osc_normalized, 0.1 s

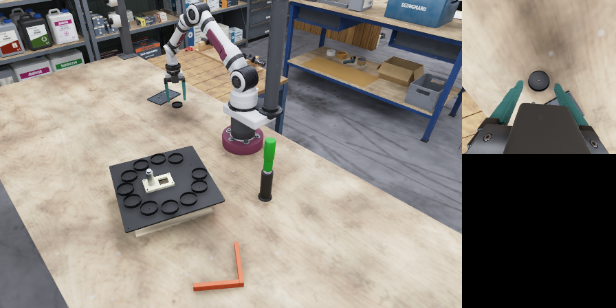R 19 -444 39, 0 1 -100, 89 -46 0, 66. Camera 798 796 810, -54 -58 -61, -74 67 1

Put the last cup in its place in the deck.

[0.000, 0.000, -0.006, 0.000, 0.000, 0.000, -0.54]
